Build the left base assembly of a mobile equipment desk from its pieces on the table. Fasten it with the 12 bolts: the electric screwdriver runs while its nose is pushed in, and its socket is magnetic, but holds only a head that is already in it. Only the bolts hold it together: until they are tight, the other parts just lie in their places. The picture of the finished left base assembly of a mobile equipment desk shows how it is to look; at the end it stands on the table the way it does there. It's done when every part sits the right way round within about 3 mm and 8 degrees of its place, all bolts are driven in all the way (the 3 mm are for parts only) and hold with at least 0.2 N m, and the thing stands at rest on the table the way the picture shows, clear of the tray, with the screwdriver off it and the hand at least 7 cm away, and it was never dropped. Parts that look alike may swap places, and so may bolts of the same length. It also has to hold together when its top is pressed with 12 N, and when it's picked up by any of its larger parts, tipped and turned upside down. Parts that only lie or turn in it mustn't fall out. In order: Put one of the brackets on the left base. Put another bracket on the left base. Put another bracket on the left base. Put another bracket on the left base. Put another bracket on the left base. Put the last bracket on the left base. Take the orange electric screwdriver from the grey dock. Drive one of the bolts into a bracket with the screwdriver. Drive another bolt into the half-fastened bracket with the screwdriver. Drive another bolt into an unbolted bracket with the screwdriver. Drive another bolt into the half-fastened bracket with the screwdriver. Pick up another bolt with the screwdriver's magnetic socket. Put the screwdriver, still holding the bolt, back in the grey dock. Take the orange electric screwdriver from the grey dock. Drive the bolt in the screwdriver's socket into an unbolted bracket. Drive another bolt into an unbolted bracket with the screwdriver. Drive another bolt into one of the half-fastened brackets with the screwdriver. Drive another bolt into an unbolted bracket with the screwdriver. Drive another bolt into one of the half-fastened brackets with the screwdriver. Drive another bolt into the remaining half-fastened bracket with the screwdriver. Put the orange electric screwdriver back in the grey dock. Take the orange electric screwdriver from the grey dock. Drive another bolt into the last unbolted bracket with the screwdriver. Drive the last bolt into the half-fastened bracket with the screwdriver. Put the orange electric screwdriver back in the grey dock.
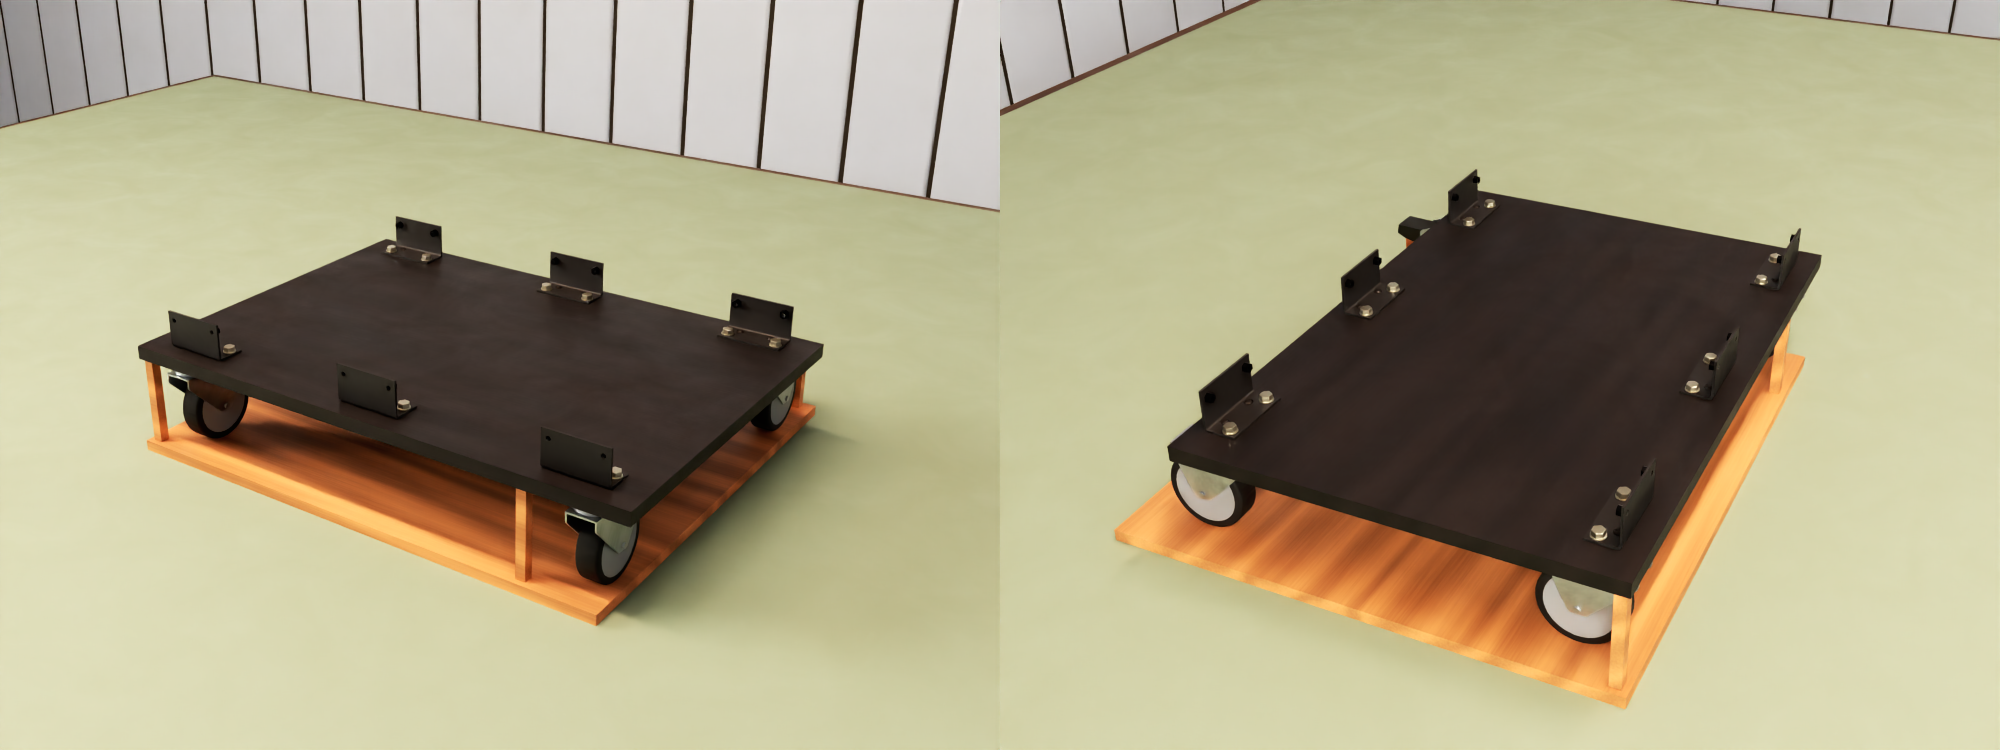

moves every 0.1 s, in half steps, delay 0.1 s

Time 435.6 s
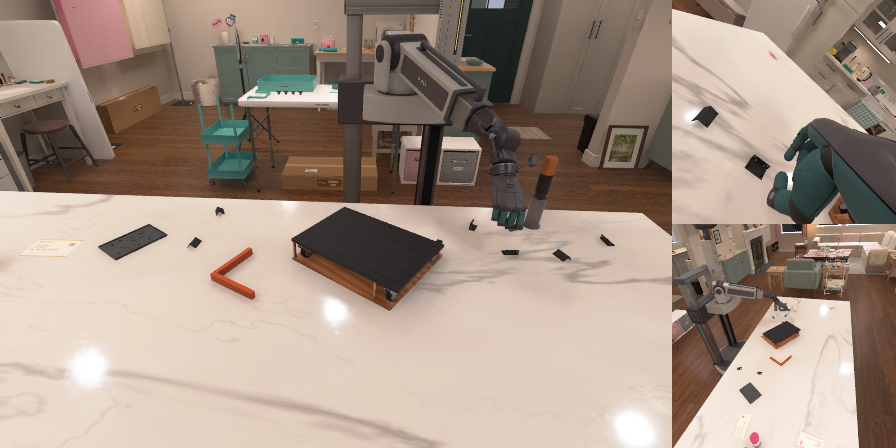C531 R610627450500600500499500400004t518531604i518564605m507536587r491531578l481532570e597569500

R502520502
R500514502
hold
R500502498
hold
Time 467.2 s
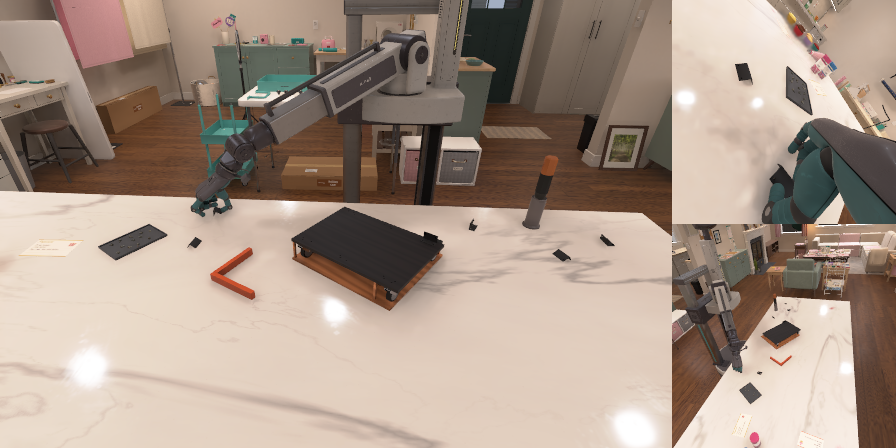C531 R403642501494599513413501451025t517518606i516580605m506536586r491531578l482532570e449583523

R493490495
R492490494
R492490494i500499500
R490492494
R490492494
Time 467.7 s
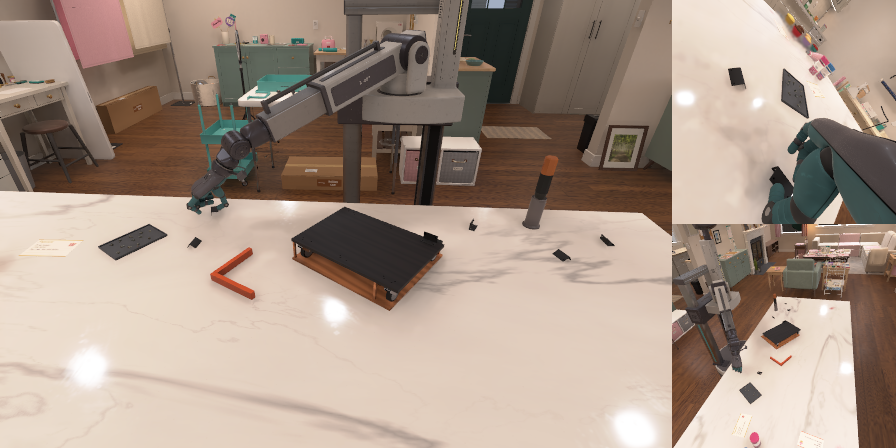C531 R401640500494599513413501451024t517518606i516579605m506536586r491531578l482532570e447581522

R490492494
R490494494
R490496494
R490496494
R493488495
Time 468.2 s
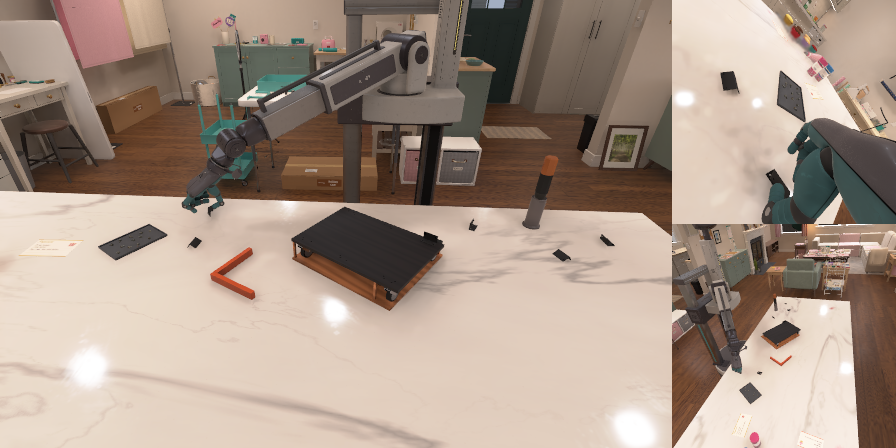C531 R398638499494599513413501451024t517518606i516578605m506536586r491531578l482532570e444579521

R495480497t499499500i500501500
R487476499498502500500t499495502i499503504
R475478499494506499500t500499500i500501500
R467482499491510498500t499496503i499503504
R463482498491510498500
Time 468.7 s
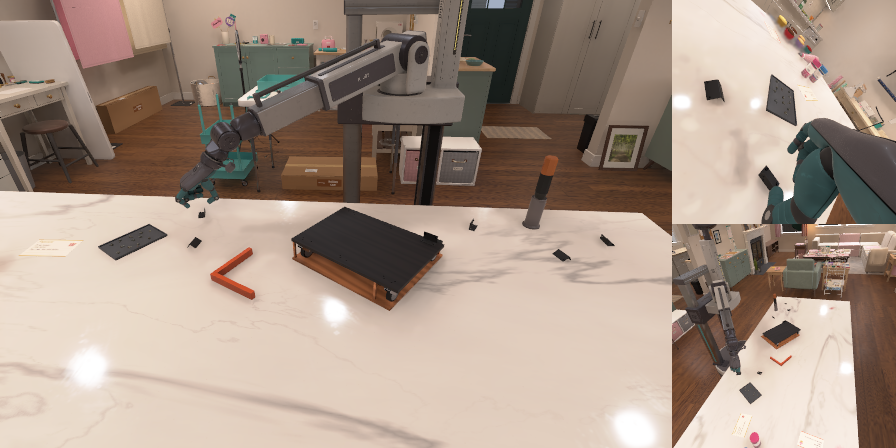C531 R394633498495599510411500454028t516516607i516580607m506536586r491531578l482532570e441576521

R463482498491510498500t499495505i499505507
R465482498489510496500t500496506
R467484499491510498500t500496505i500503505
R469488501493508497500t500495508i500505508
R481492498496506499500t499493507i501507507
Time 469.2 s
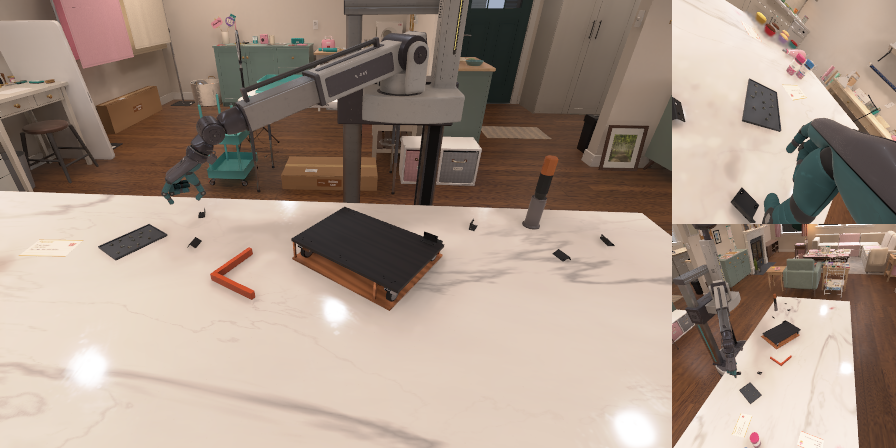C531 R384628498499600502407500463037t515509615i515586615m506536586r491531578l482532570e432572522

R493496497498502500500t499493506i501507504
Rt500495502
Rt502497501i500502500
hold
Rt500499500
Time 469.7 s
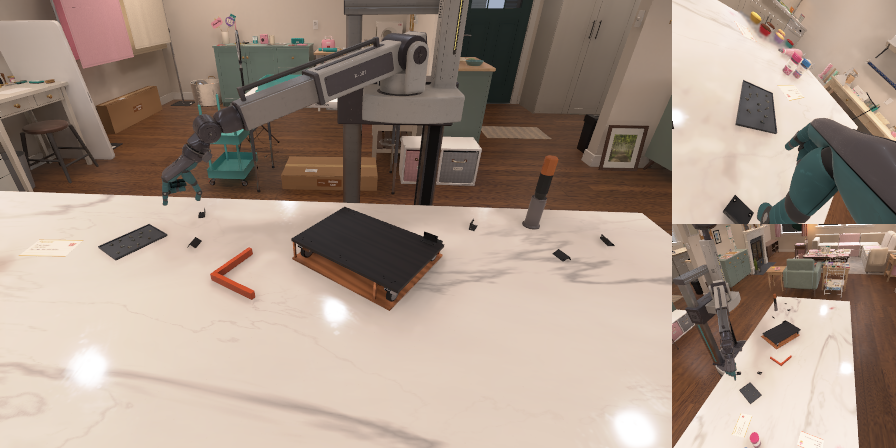C531 R382628498499600500407499464049t515501622i515594621m506536586r491531578l482532570e429571523

hold
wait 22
R503506497500504500500
R505520497500512500500
R505532497500516500500
R505536497500514500500
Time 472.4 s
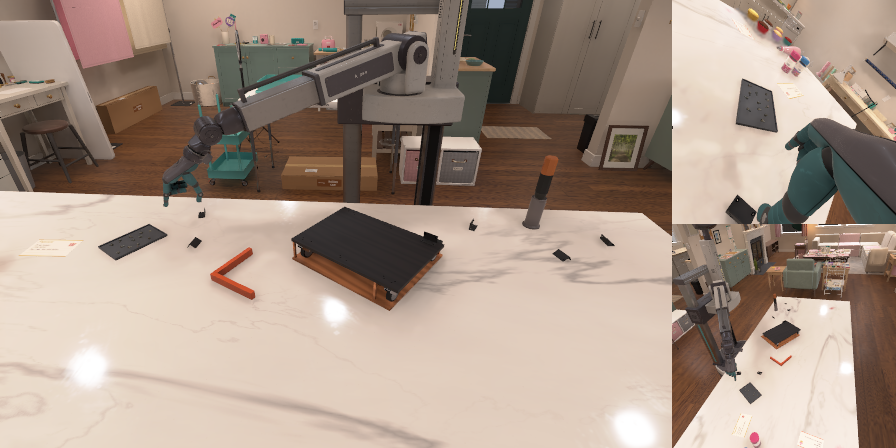C531 R383629498499600500405499468050t515500622i515595621m506536586r491531578l482532570e430573522

R506532499500508502500
R506520499
R508510500
R510504500500500500500
R512502499
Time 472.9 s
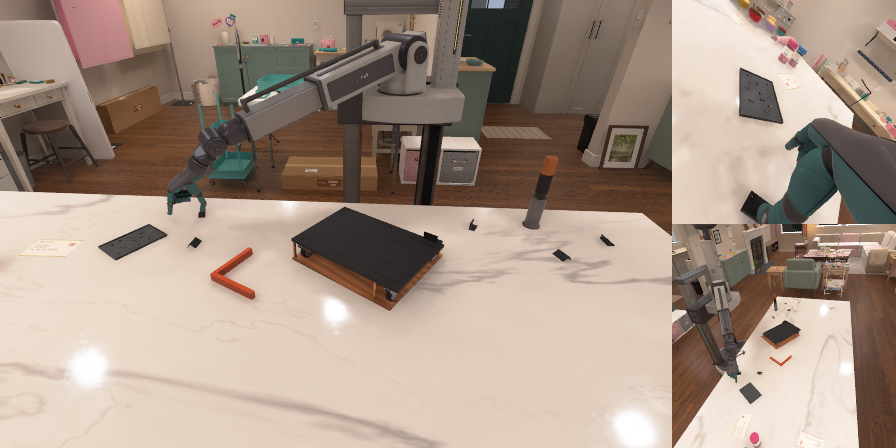C531 R384636498499600500403499474050t515500622i515595621m506536586r491531578l482532570e432579520

R513502501
R511502502
R508504500
R508504498
R510504498
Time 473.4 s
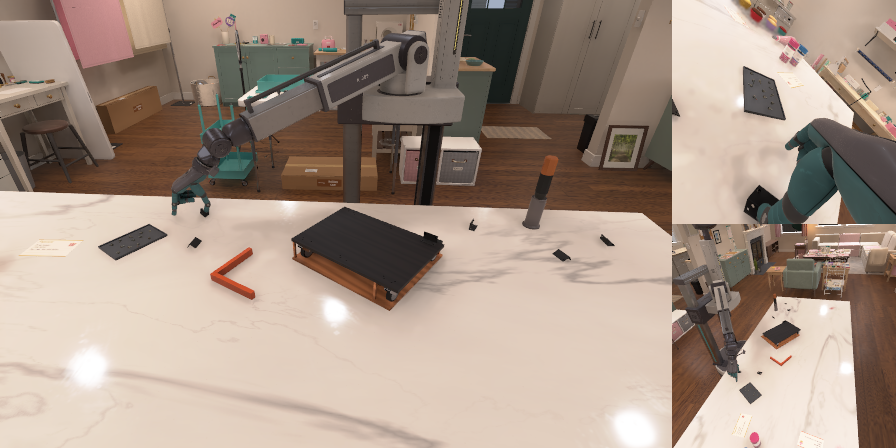C531 R387637499499600499403499474050t515500622i515595621m506536586r491531578l482532570e435580521

R508502500
R506500501
R504492499
R502484500
R502478500t500501500i500499500
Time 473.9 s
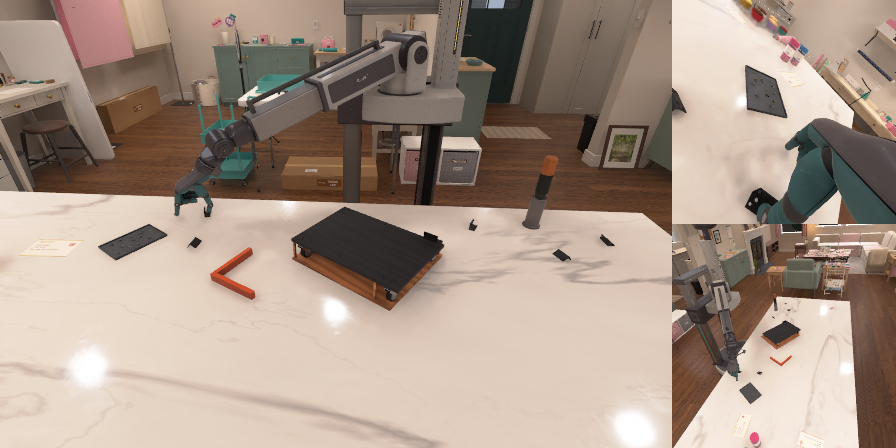C531 R389637499499600499403499474050t515500622i515595621m506536586r491531578l482532570e436580521

R502474502500502500500t500507501i500493502m500500499r500500498l500500499
R505478503500504500500t501517500i501484502m500499496r500499496l501499497
R510488506500506500500t502531496i502469500m501498496r500499496l501499496
R512496508500506500500t502528496i502472499m501498496r500499496l502499496
R510500508500508500500t502526493i502472495m500498496r500499496l502499496
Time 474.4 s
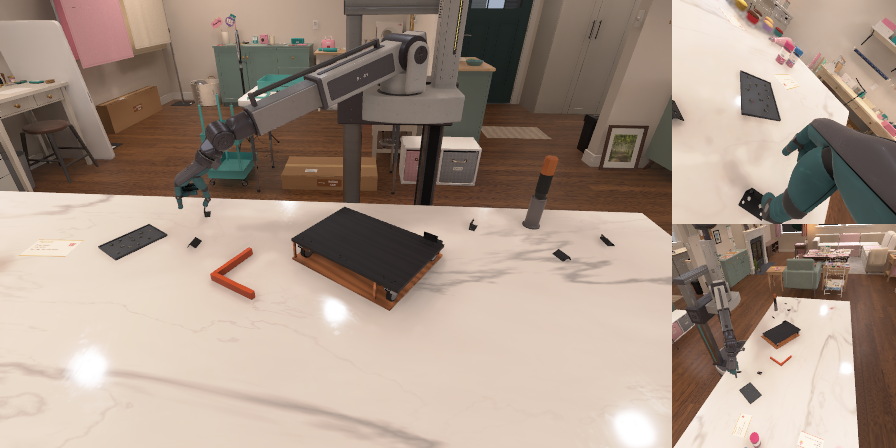C531 R390632500499600499403499477024t516517622i516578623m506535583r491531575l482532568e438575522

R510502508502508500500t501508498i501491498m500498496r500499496l502500496
R512504508502508500500t501507497i501492497m500499496r500499496l501499496
R514502507500508500500t499496502i499504501m500499496r500499496l501499496
R512502508500508500500t499472502i497532502m500503506r500502507l499501506
R512502508500506500500t500485491i498521495m500503509
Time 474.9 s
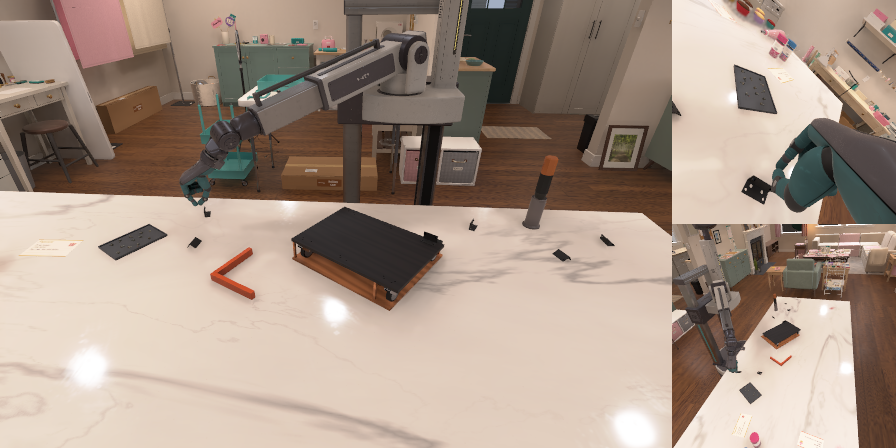C531 R393632503499600499401499484000t518539617i518554619m507533577r492529570l484530561e441575523

R514504507500506500500t500493486i500508486m500501504l499502506
R516504507500508500500t498488499i499511495m500502504l499501505
R514502507502508500500t498487502i499510496l499501503
R512502506502506500500t499492498i500506494
R507500503500504500500t501503493i501495491
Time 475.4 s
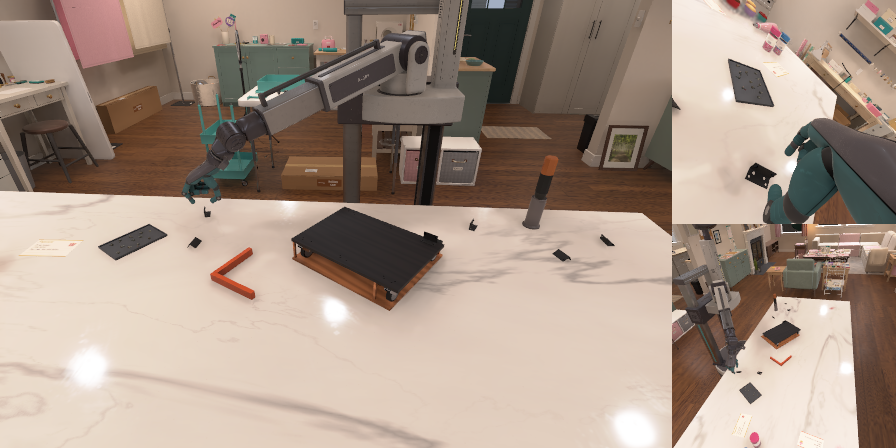C531 R396633505499600499400499491029t516515614i515582614m507536586r491532578l482532570e445576524

R502500502500504500500t501509493i501491494
Rt501510495i501490497
Rt501511497i501491499
Rt501511498i501491499
Ri501495500
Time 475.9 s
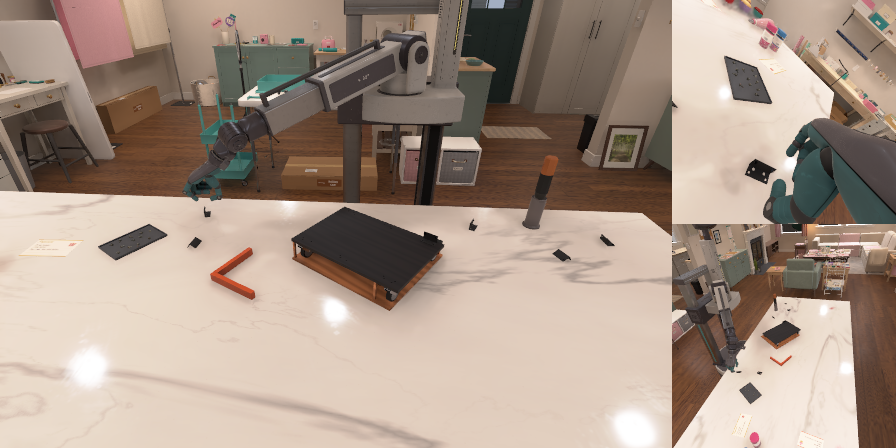C531 R397633506499600499400499493015t517524604i517571605m507536587r491532578l482532570e446576524

Rt500499500i501495500
Rt500498500
Rt500499500
Rt500503500
Rt500501500i500498499r500500499
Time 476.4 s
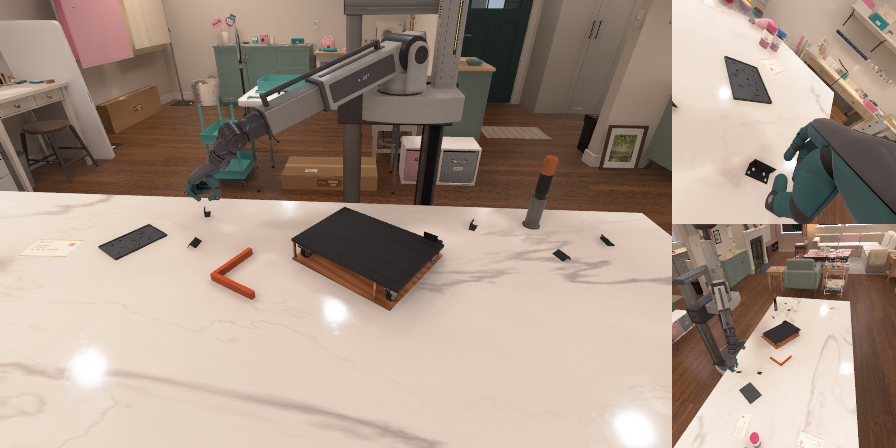C531 R397633506499600499400499493007t517529604i518564605m507536587r491532578l482532570e446576524

Rt501504498i501494497m500499497r500499497l501499498
Rt501508497i502491495m500498496r500499496l501499496
Rt500501501i500502501m499500501r499500500l500500501
Ri499505502r500500502
Rl500501502
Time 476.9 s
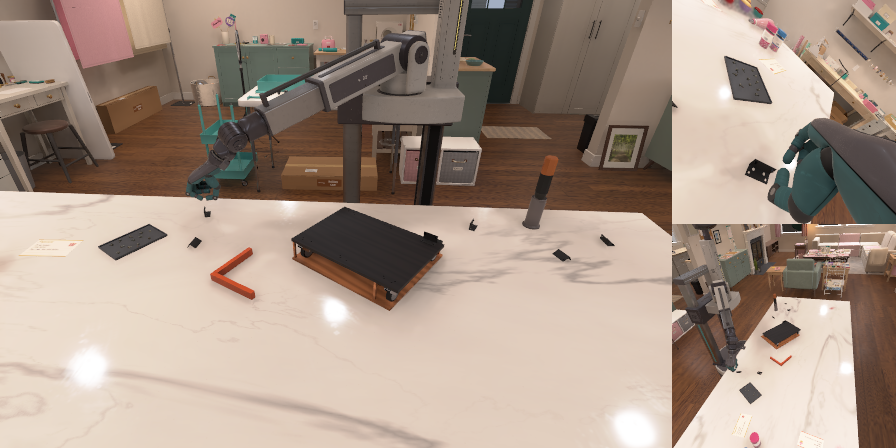C531 R397633506499600499400499493000t518535602i520557602m507535584r491531576l482531568e446576524

Rl500501501
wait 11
R502502498
R500508492
R499516488
R498524484
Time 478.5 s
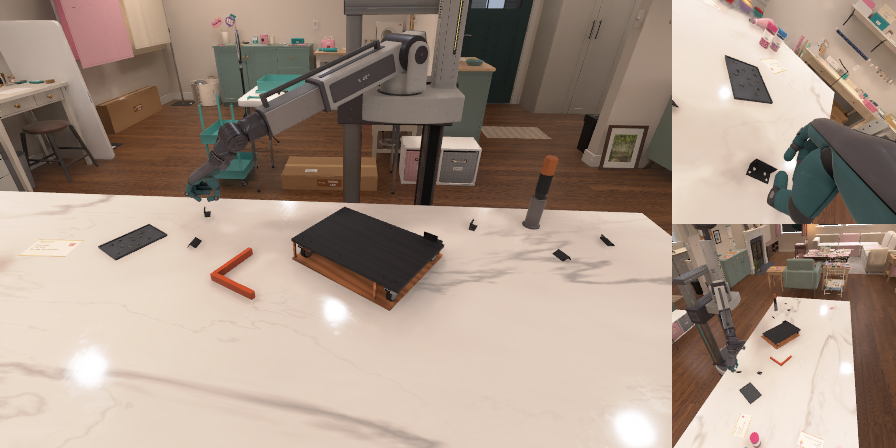C531 R397634505499600499400499493003t518532604i519563604m506536587r491531579l482533570e446577523

R498530484
R499528488
R501522494
R502514498
R502506498
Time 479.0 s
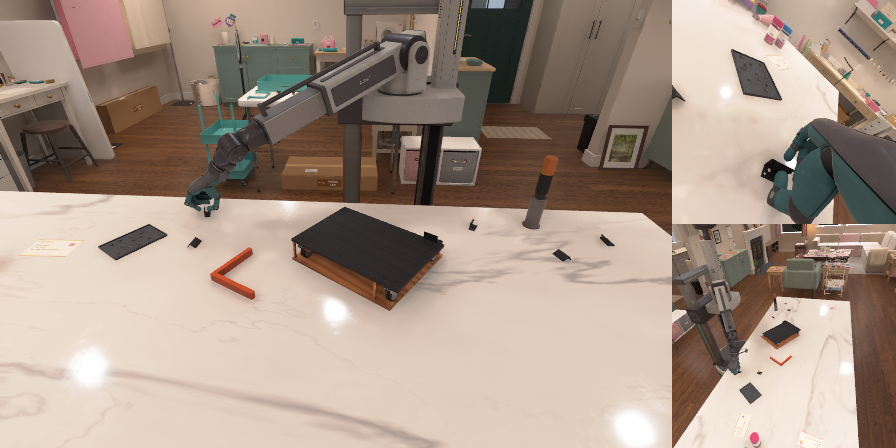C531 R397641503499600500400499493003t518532604i519563604m506536587r491531579l482533570e445583520

R502502498
Rt500501499i500499500
Rt500505500i500496500
hold
Rt500504500i501495499
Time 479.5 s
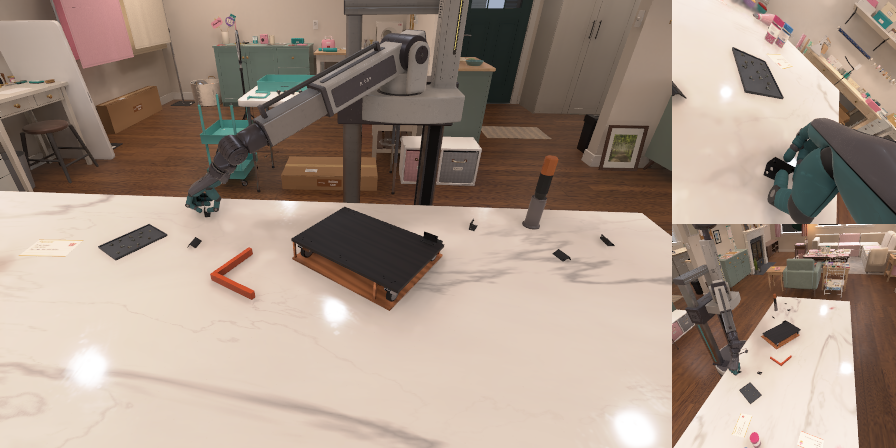C531 R397642502499600499400499493000t518535604i519561604m506536587r491531579l482533570e445584520

Rt500502500i501495499
Ri501495499
Rt500502500i501495499
Rt500503500i500497499
Rt500503500
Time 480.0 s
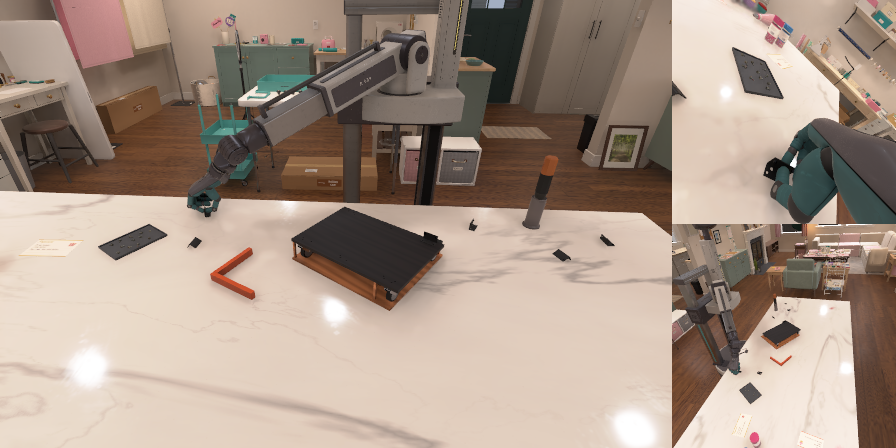C531 R397642502499600499400499493000t518539604i520554603m506536587r491531579l482533570e445584520

hold
Rt500500498i500497498m500500499r500500498
Rt500502497i501495497m501498496r500499496l501499496
hold
Rt501503498m500498496r500499496l502499496
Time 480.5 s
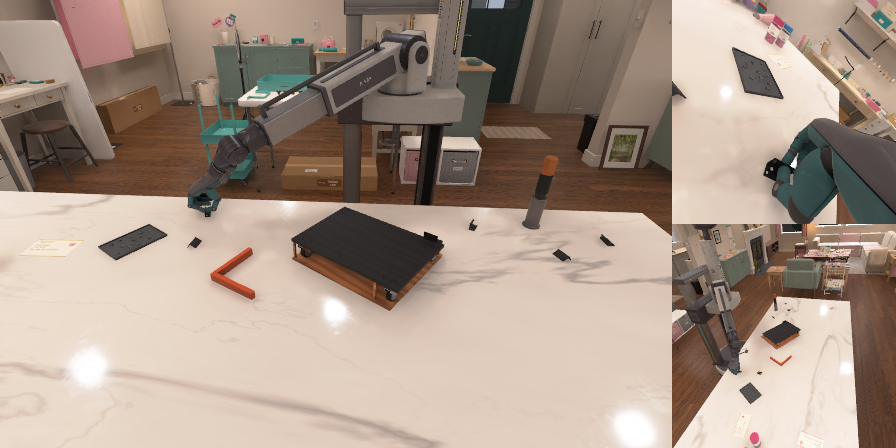C531 R397642502499600499400499493000t517539603i520552602m506535585r492531576l482532568e445584520

Rt501504498m500498496r500499496l501499496
R500498498m500498496r500499496
R500496498m500499496r500499496l501499496
R500486498m500499496r500499496l501500497
R502470498m500499496r500499496l501500497
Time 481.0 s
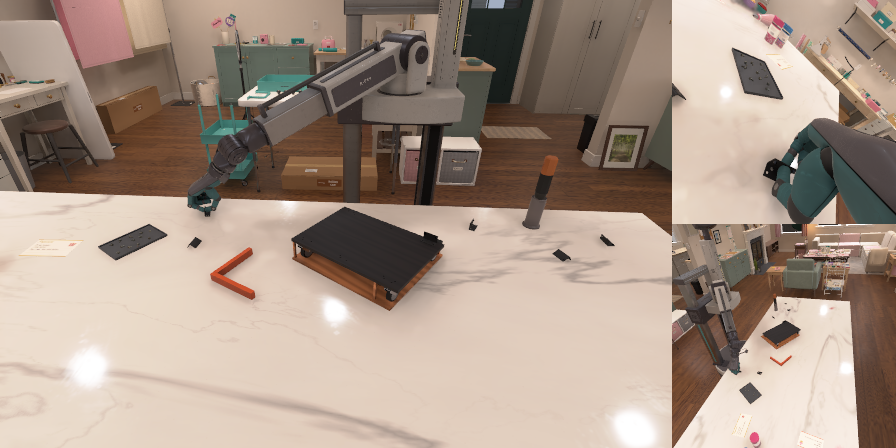C531 R397641502499600499400499493000t518540603i520551602m507533579r492529571l483531562e445583520

R502458498m500499496r500500496
R502450498m500500497l500500499
R502452500r500500497
R500466500m500501498r500500497
R500482498
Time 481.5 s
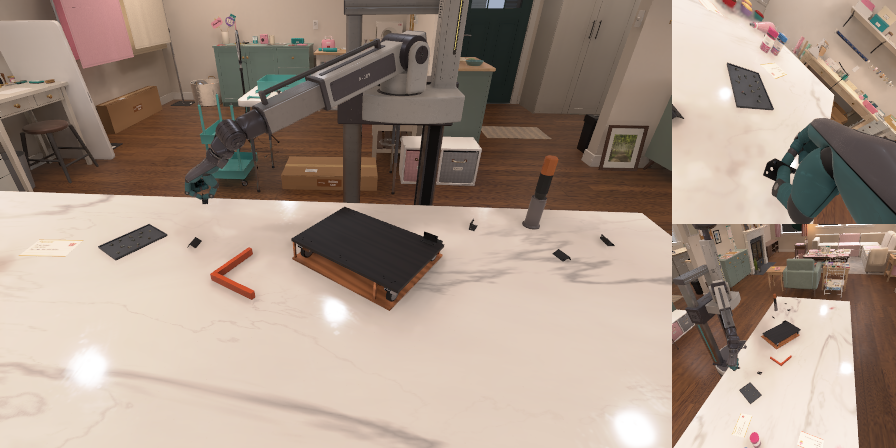C531 R397630503499600499400499493000t518540603i520551602m507532574r492529567l483531559e446574521

hold
Rr500501498
hold
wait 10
R505496495500498500500
R517492486502498498500
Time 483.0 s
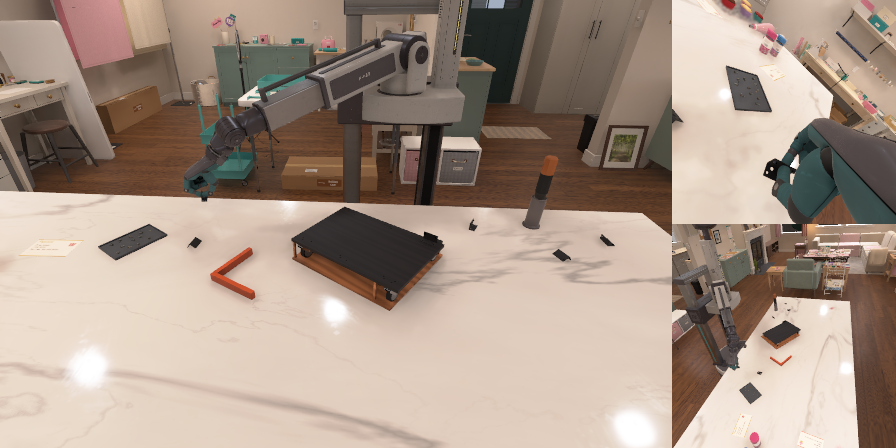C531 R397628502499600499400499493000t518540603i520551602m507533573r492529566l483531559e445572521

R535484472503494495500
R553476455504486491500
R568474446503480487500
R573476440505480485500
R576478436505480487500
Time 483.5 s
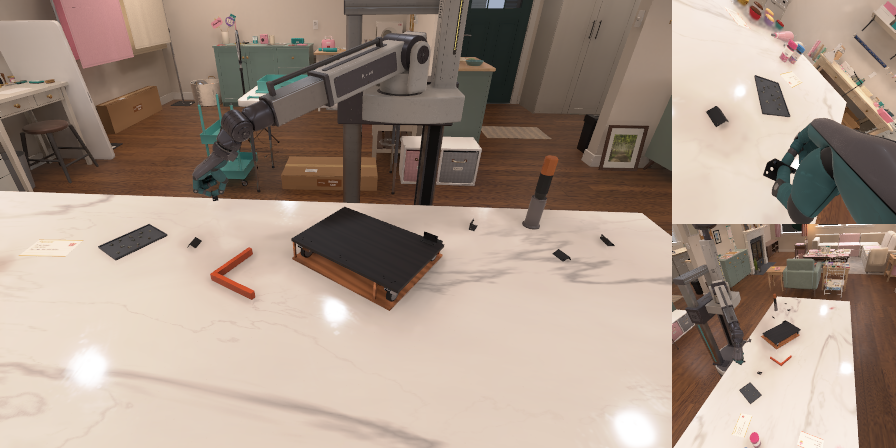C531 R410623492506600502402506482000t518540603i520551602m507533573r492529566l483531559e452566515

R579478433506482488500
R581478430506484488500
R578482429506484488500
R578484427504484489500
R580484426504484489500
